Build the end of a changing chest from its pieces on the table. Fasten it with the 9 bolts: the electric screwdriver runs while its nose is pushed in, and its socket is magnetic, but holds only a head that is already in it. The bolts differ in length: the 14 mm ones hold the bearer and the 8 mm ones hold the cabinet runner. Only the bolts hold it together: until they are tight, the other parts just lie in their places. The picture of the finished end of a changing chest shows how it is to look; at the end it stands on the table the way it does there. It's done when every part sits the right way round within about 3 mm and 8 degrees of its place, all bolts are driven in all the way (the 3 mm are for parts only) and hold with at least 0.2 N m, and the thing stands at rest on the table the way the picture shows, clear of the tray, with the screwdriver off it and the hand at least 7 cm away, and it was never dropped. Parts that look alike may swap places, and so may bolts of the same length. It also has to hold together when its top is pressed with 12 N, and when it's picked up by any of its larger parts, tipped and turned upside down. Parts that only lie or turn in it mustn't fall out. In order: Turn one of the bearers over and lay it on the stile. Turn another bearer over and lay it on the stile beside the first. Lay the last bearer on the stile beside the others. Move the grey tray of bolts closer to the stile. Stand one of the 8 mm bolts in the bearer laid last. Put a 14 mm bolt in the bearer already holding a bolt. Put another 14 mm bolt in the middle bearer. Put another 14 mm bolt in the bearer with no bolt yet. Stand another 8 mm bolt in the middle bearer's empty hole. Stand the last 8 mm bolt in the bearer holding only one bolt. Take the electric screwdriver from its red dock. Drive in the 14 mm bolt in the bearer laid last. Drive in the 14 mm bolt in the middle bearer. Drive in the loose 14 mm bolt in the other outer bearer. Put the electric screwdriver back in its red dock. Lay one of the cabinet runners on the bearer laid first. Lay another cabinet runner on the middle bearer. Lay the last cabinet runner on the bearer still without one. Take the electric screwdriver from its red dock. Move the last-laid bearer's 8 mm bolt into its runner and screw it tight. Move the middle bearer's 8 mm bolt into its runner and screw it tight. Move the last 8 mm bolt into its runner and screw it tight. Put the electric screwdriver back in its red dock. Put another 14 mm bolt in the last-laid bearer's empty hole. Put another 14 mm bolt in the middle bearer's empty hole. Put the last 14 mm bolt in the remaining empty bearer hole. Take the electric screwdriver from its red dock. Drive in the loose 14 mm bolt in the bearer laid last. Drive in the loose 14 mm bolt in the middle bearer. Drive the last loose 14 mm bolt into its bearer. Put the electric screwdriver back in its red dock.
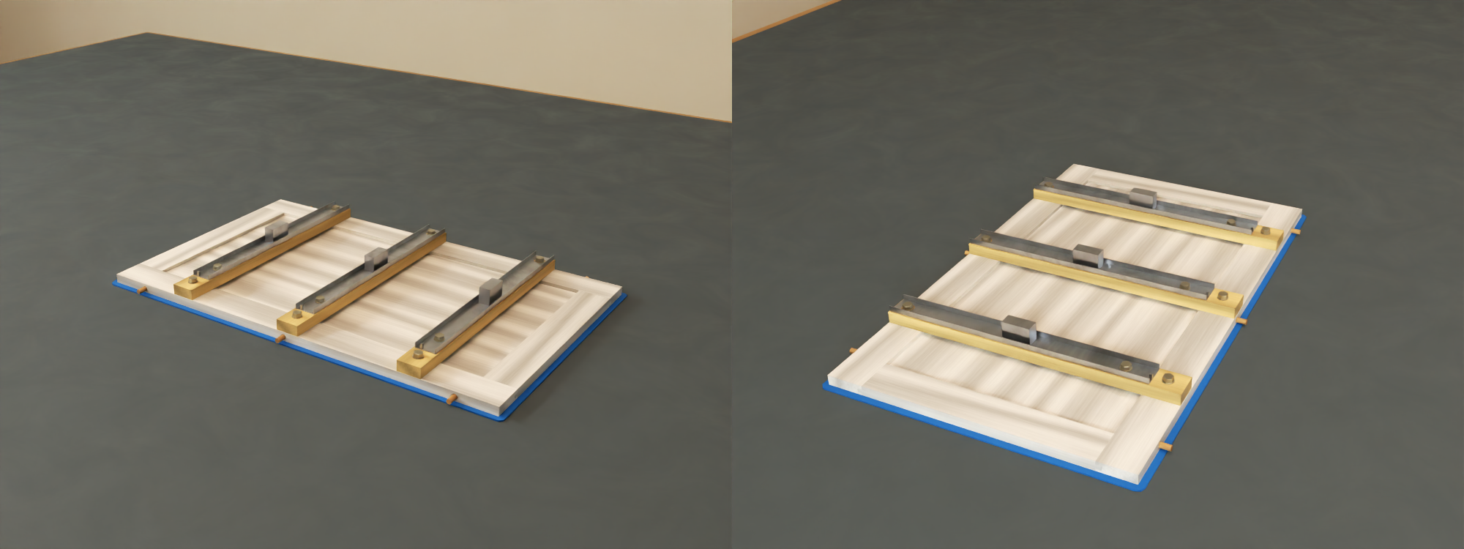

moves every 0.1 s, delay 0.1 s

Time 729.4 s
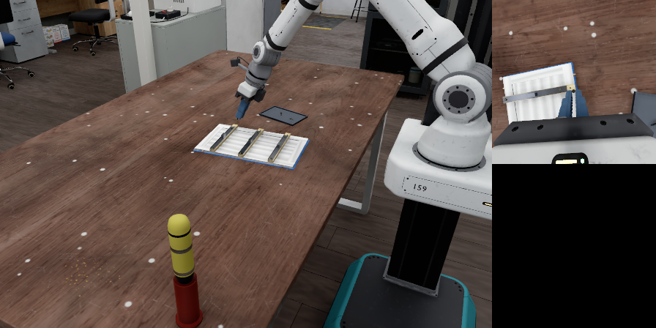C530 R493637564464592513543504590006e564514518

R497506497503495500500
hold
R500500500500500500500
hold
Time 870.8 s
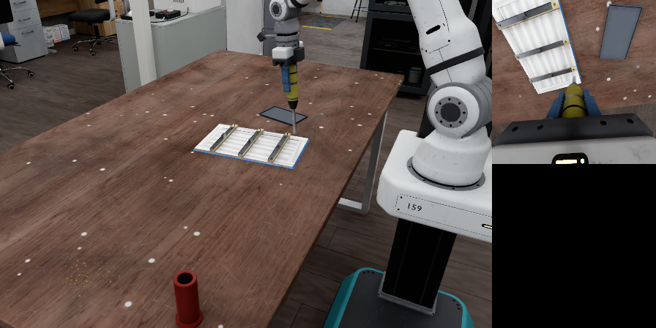C530 R533606546511599494554499584034e577495492

R500501499
R500501500
R500501500
hold
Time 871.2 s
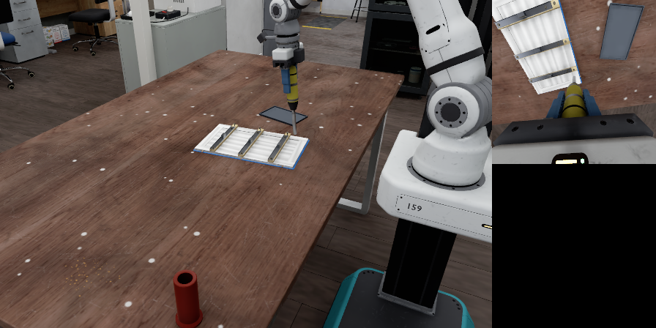C530 R533607546511599494554499584034e577495492

hold
R500500500
R500501500
hold
hold
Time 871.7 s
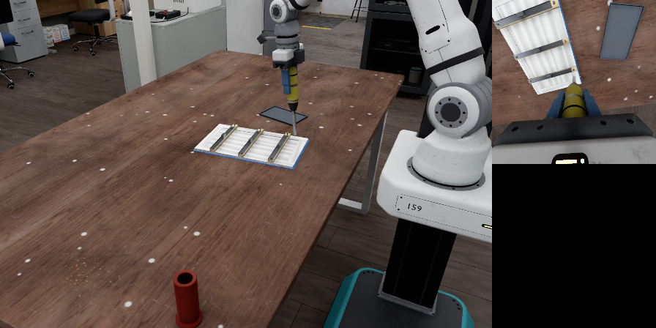C530 R533608546511599494554499584034e577496492

R500499500
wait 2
R499499500
hold
R500500499
hold
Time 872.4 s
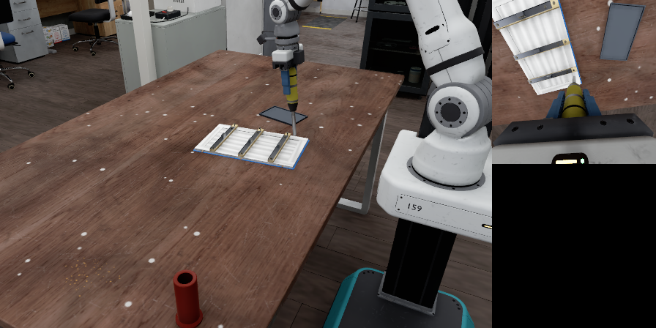C530 R533608546511599494554499584034e576496493

hold
R500499500
R500500500
hold
hold
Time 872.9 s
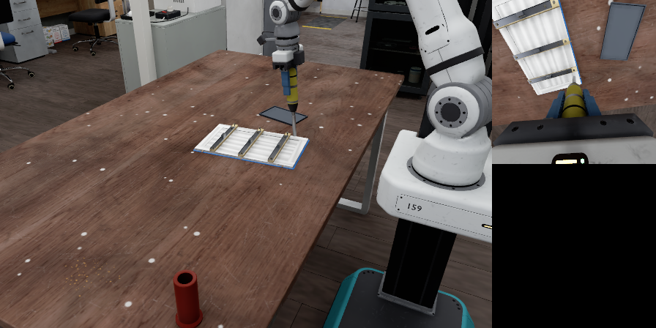C530 R533609546511599494554499584034e576496493

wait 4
R500499499
hold
hold
R500499500
hold
R500500500
hold
R500500500
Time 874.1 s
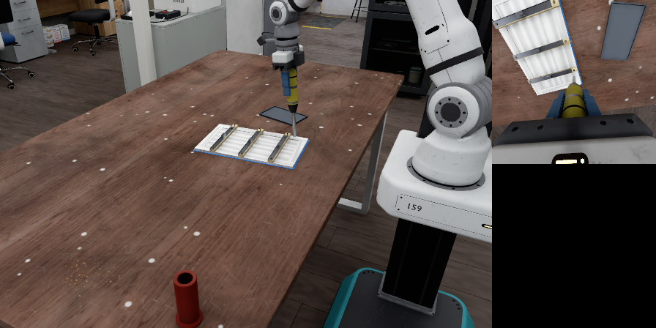C530 R533609546511599494554499584034e576496493

hold
R501500500
hold
hold
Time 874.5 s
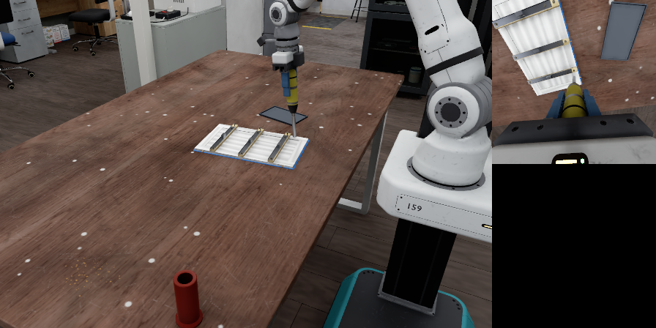C530 R533609546511599494554499584034e576496493

hold
R499499500
hold
hold
hold
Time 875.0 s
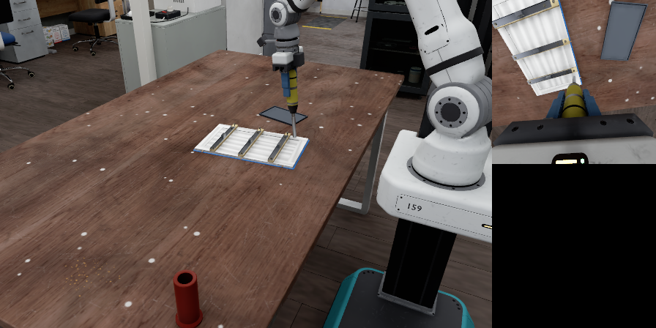C530 R533610546511599494554499584034e576496493

hold
R500500500
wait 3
R500498499
hold
hold
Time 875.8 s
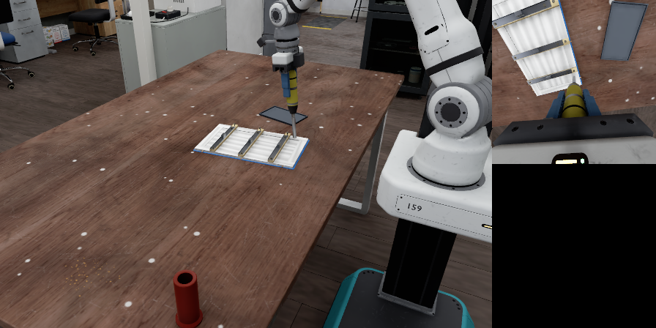C530 R533610546511599494554499584034e576496493

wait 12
R500497500
R500495500
hold
hold
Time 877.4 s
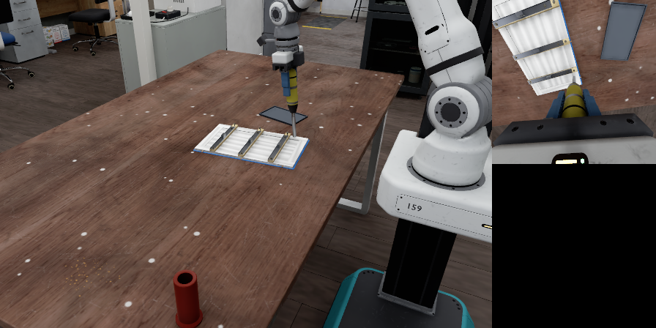C530 R533609546511599494554499584034e576496493

hold
R500501500
R501501500
R501501500
R501501500
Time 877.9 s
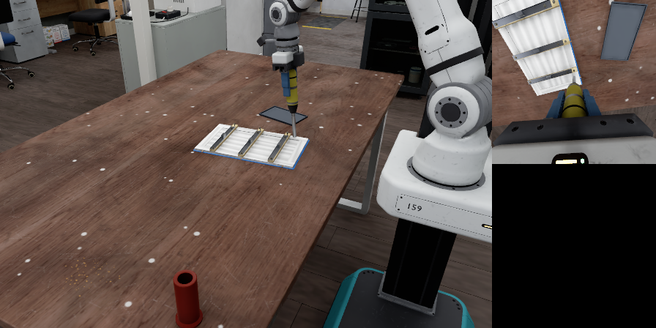C530 R533610546511599494554499584034e576496493

hold
hold
hold
hold
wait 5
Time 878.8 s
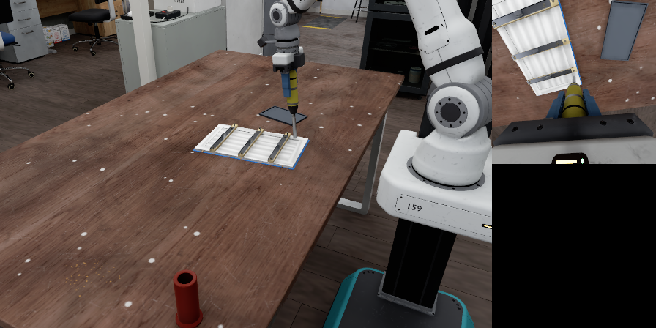C530 R533610546511599494554499584034e576496493

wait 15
R500497499
R500495499
hold
hold
R500501500
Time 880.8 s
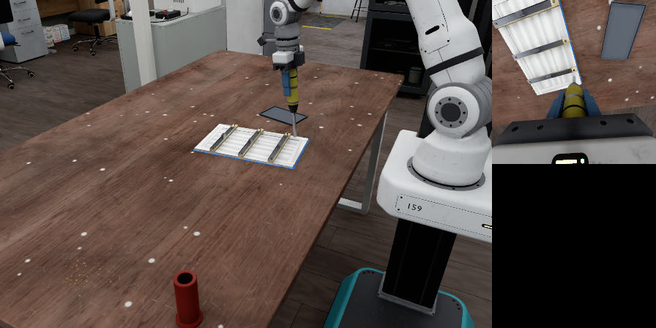C530 R533609545511599494554499584034e576496493

R500502500
R500502500
R500501501
R500501500
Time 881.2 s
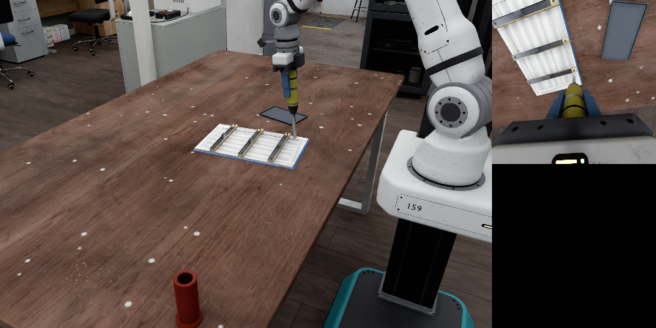C530 R533610545511599494554499584034e576496493

hold
hold
R500499500
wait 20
R500497500
R500495500
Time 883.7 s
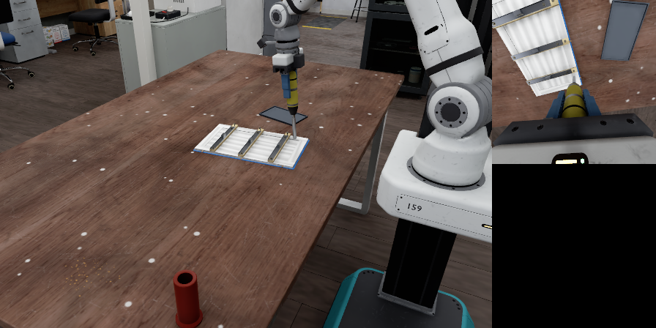C530 R533611546511599494554499584034e576497493

R500495500
R499497500
R499499500
R500501499
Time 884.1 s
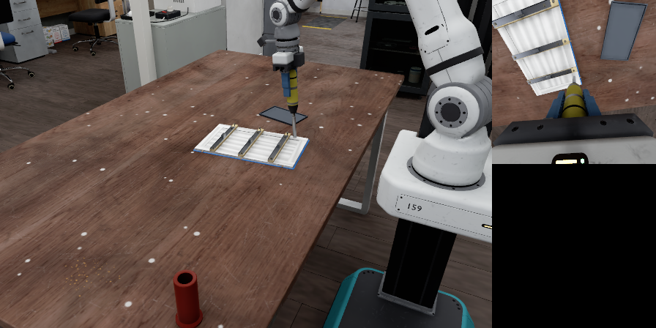C530 R533610546511599494554499584034e576496493

R501502499
R501501500
R501501501
hold
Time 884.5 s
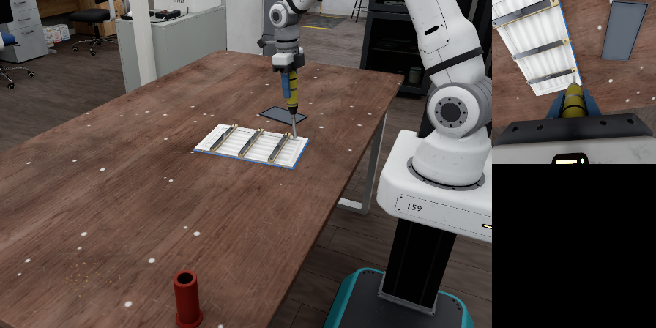C530 R533611546511599494554499584034e576497493

R500501500
hold
hold
hold
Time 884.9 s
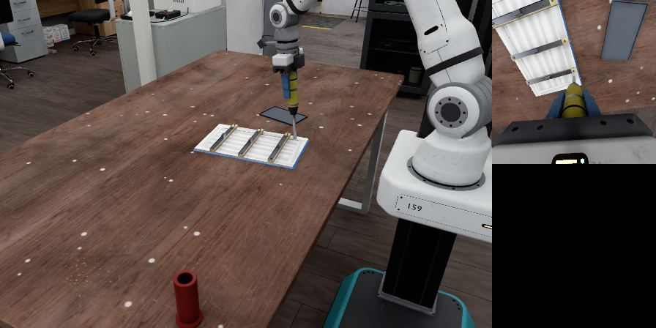C530 R533611546511599494554499584034e576497494

hold
hold
hold
hold
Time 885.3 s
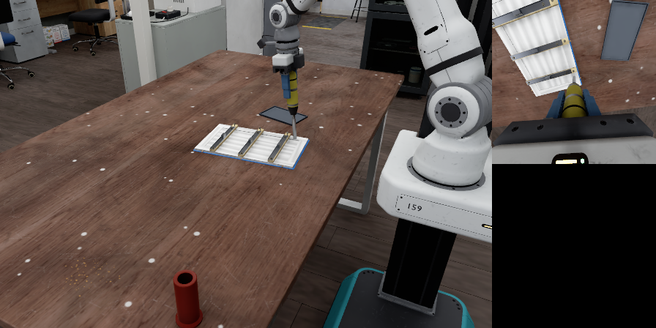C530 R533611546511599494554499584034e575497494

hold
hold
hold
hold
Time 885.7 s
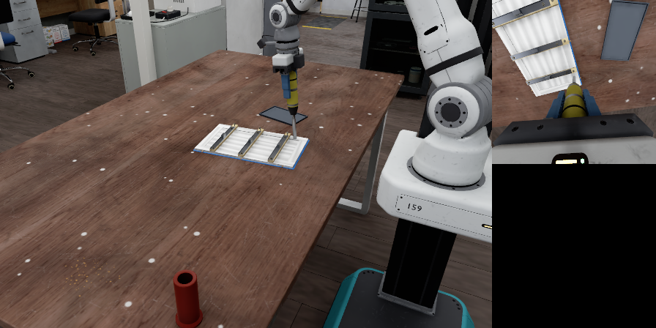C530 R533611546511599494554499584034e575497494

hold
hold
hold
hold
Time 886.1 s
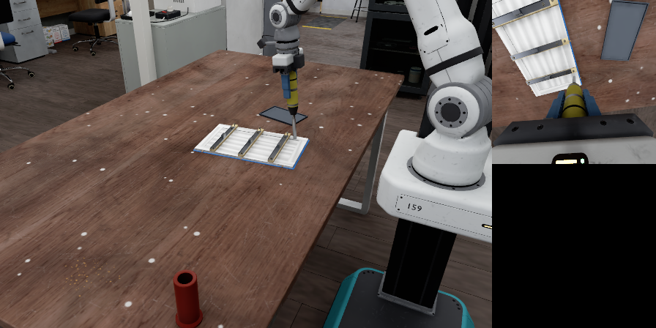C530 R533611546511599494554499584034e576497494

hold
hold
hold
hold
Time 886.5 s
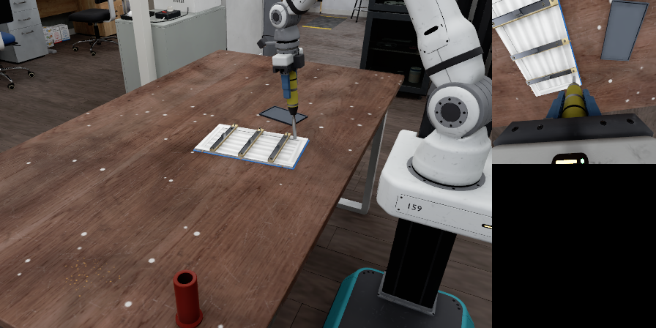C530 R533611546511599494554499584034e576497494

hold
hold
R500497500
R500487501
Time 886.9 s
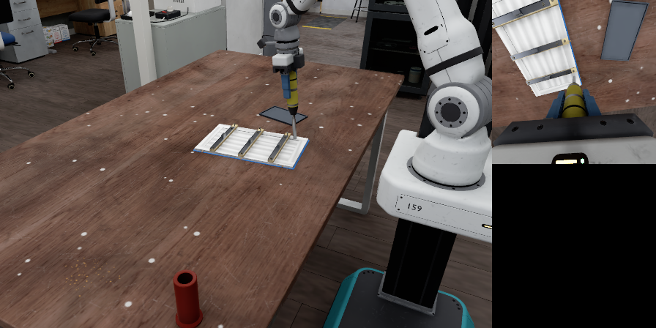C530 R533611546511599494554499584034e575497494

R500476502
R500479501
R500491500
hold
